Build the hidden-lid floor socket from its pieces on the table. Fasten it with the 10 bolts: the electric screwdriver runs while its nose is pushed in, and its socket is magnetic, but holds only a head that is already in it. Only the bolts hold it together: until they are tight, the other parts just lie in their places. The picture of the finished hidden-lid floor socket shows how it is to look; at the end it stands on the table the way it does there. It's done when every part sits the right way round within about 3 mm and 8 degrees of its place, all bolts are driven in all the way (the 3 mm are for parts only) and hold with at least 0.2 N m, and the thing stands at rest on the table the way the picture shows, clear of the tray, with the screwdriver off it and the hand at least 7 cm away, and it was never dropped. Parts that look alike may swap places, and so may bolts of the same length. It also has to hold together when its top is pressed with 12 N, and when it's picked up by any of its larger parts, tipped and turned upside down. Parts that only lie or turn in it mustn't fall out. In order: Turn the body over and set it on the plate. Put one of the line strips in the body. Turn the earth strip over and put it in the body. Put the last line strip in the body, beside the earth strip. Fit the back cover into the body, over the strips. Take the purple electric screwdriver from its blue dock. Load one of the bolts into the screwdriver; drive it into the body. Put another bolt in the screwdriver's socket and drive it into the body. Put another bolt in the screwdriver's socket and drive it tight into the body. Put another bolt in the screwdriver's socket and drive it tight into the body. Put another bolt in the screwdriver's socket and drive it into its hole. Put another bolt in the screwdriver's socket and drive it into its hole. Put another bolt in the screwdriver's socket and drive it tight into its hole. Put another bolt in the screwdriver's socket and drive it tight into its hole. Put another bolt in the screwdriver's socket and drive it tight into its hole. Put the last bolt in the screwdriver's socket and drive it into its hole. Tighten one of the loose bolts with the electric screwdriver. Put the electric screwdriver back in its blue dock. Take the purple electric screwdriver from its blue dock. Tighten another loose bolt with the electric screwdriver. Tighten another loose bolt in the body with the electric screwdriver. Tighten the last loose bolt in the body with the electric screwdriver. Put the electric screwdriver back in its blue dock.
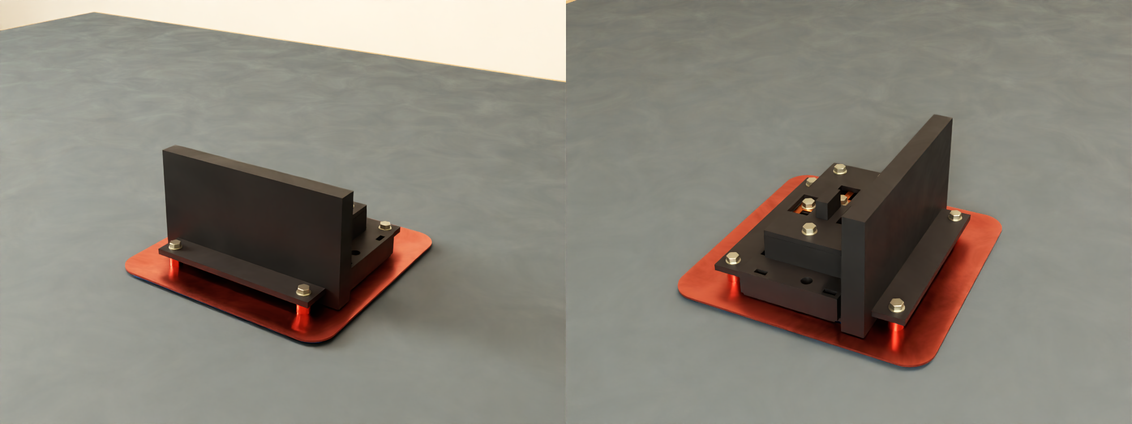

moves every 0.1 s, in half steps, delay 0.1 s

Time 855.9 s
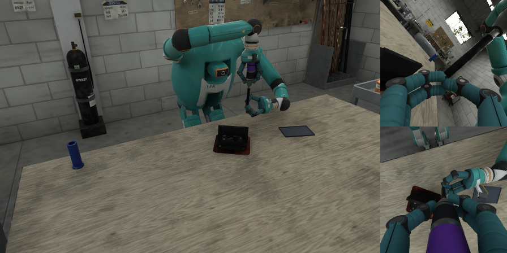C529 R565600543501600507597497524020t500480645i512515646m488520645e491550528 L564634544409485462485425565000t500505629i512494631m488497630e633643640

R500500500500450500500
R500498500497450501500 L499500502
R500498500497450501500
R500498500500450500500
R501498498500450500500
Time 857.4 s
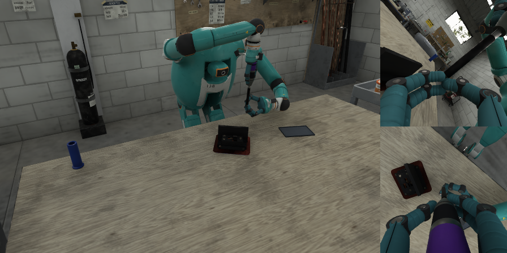C529 R565600543496600505549497587020t500481645i512515646m488520645e495555528 L564634544409485462485425565000t500506629i512494631m488497630e632642640

R498502499500550500500
R500498500497550501500
R500498500497550501500e492486502
R500498500500550500500
R500498500500550500500
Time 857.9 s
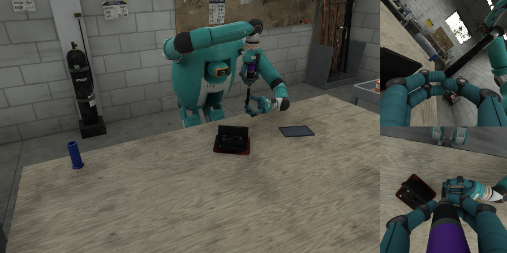C529 R565600543499600507586497550020t500481645i512515646m488520645e492553528 L564634545409485462485425565000t500506629i512494631m488497630e632642640

R500498500498550499500
R502498501498546499500
R501498498499528502500 Lt500498499
hold
R500500500498502499500
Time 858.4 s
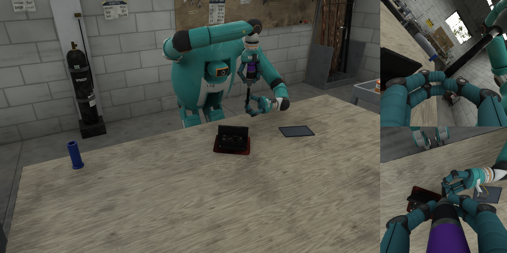C529 R565600543501600507598498521020t500481645i512515646m488520645e491552528 L564634545409485462485425565000t500505629i512494631m488497630e632642640

hold
R500498500
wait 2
L500502500
L500504500
L500508500
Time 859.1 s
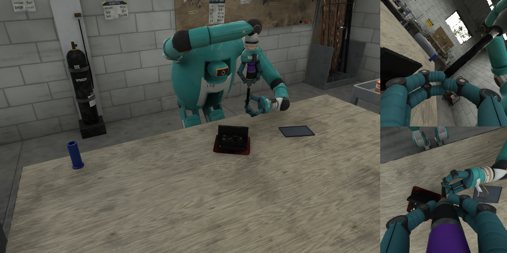C529 R565600543501600507598498520020t500481645i512515646m488520645e491552528 L564634544409485462485425565000t500505629i512494631m488497630e632642640

L500512500
L499514502
L502512501
L503510502
L509506505
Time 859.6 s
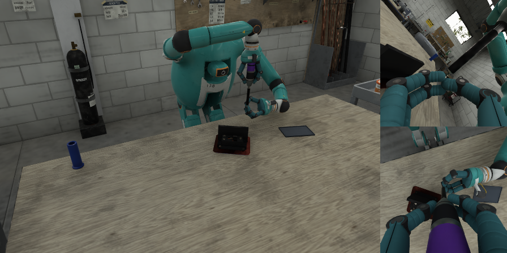C529 R565601543501600507598498521020t500481645i512515646m488520645e491552528 L564637545409485462485425565000t500505629i512495630m488497630e631643640

L518504508
L518502508
hold
hold
L500498500
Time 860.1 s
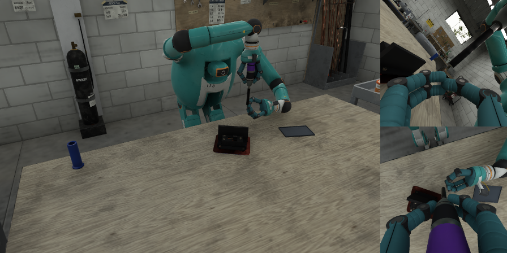C529 R565600543501600506598497520020t500481645i512515646m488520645e491552528 L567638546409485462485425565000t500505629i512496630m488497630e632643642

hold
hold
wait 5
R499498497 L502500501t500499499
R497496494 L510502503t500501500i500498500m500498500
R491496483e489494499 L523502508t500506500i500495500m500494500
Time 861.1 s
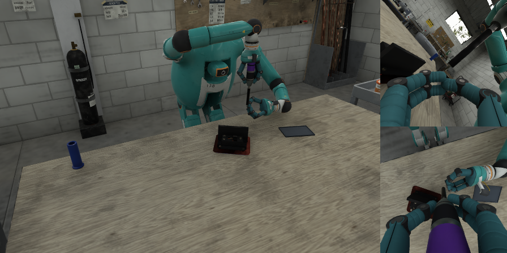C529 R565600542501600506598497521020t500481645i512515646m488520645e491552528 L568638546409485462485425565000t500505629i512496630m488497630e632643642

R482502467 L541502516504500498500t500507501i500493501m500492501e527486517
R474510449 L558498524514500492500
R466516430 L574486528524500486500
R457540421 L581492536537500479500
R454532414 L587480538544498472500t500501500
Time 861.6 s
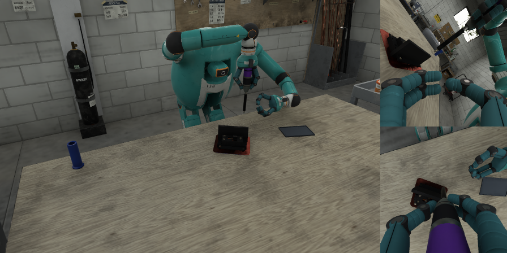C529 R558604529501600507598497520020t500481645i512515646m488520645e484553526 L582637552408498461479418553006t500512630i512489631m488489631e641635648

R456530415499500502500 L587474538551496467500
R457534418 L586466535554492466500
R462540426 L586464535554488466500
R469544441 L582472537552484465500
R479542460 L584472538550482464500
